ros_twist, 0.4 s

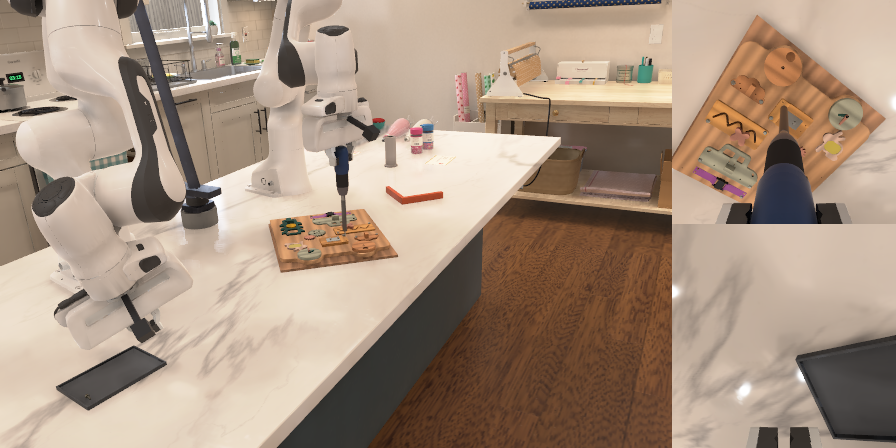R 428 -573 75, 8 36 -93, -52 -78 -35, 6. L 480 -7 229, 1 -1 -100, -21 -98 0, 34. Camera 1167 -1152 567, -49 80 -35, 86 51 -6

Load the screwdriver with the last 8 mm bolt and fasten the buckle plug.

right_twist: {linear: {x: -0.033, y: -0.211, z: -0.025}, angular: {x: -0.67, y: 0.01, z: 0.75}}
right_gripper: {position: 0.008}
left_twist: {linear: {x: 0.000, y: 0.000, z: 0.000}, angular: {x: 0.00, y: 0.00, z: 0.00}}
left_gripper: {position: 0.025}
